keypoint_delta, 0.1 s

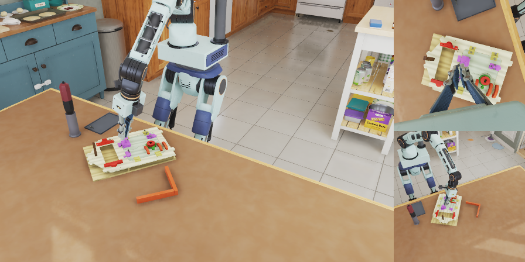R -264 679 1039, -26 95 19, 58 0 82, 6. Base. Camera 773, 0 54 84, 100 0 0

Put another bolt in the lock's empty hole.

R502511498501498504496499497 B500500500
